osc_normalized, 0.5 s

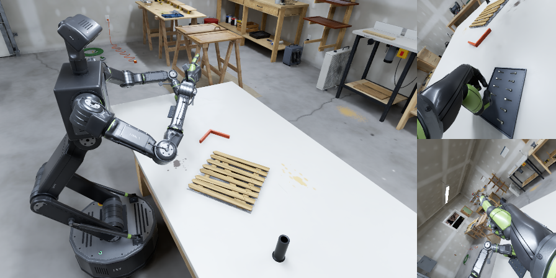R 492 109 433, -25 96 7, 97 25 9, 0, tips 69 93 79, 22 41 73, 5 35 66, -11 33 64, -28 42 72. L 513 387 24, 0 -10 -99, -42 90 -10, 0, tips 17 -36 107, 19 -59 108, 7 -44 75, -10 -41 66, -21 -39 60. Base. Camera 208 -1178 942, 25 77 -59, 96 -28 4

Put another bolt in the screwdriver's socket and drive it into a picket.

[0.002, -0.011, 0.000, 0.000, 0.000, 0.000, 1.00, 0.000, 0.000, 0.000, 0.000, 0.000, 0.000, 0.000, 0.000, 0.000, 0.000, 0.000, 0.000, 0.000, 0.000, 0.000, 0.003, -0.007, 0.002, 0.000, 0.000, 0.000, 1.00, 0.000, 0.000, 0.000, 0.000, 0.000, 0.000, 0.000, 0.000, 0.000, 0.000, 0.000, 0.000, 0.000, 0.000, 0.000, -0.034, 0.287, -0.080]
